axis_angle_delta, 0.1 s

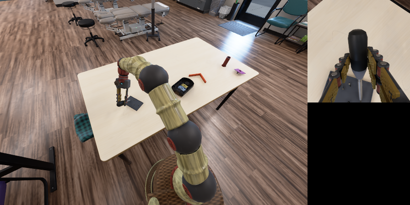R 574 353 109, -50 21 -84, 39 92 0, 36. Base. Camera 52 186 793, 58 -8 -81, -13 -99 0

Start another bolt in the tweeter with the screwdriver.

position: 1.3 0.0 -0.1; rotation: 0.18 0.32 0.93 1.3; gripper: 0.0
base: 0.0 0.0 0.0
